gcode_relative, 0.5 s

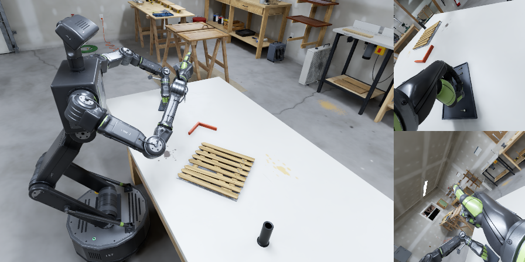R 491 113 439, -27 96 11, 96 25 15, 0, tips 68 94 79, 22 36 67, 6 31 58, -11 29 55, -27 36 68. L 439 421 11, -4 -4 -100, 2 100 -4, 0, tips 18 -39 106, 19 -53 108, 7 -44 68, -10 -41 60, -22 -40 55. Base. Camera 260 -1161 942, 21 78 -59, 97 -23 4

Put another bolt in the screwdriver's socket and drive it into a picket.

T1 G91 G1 X0.0 Y0.0 Z0.0 A0.0 B0.0 C0.0 S0.2
T2 M100 (middle) 0.0 -0.2 0.9
T2 M100 (little) 0.5 0.0 0.9
